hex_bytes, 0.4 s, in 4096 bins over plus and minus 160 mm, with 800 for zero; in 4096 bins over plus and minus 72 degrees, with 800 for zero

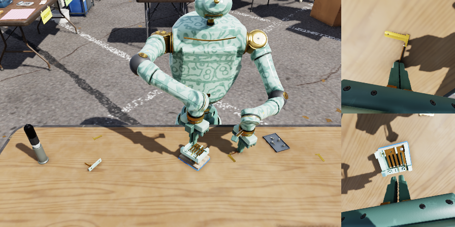R 96 791 794, 0 100 1, 75 1 -66, 5. L 333 920 862, -2 100 5, -48 -5 87, 1. Base. Camera 1695, 0 63 78, 100 0 0

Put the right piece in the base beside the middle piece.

89E7DC78D7C1831A72E888018166FB7FC806801FFC800800800
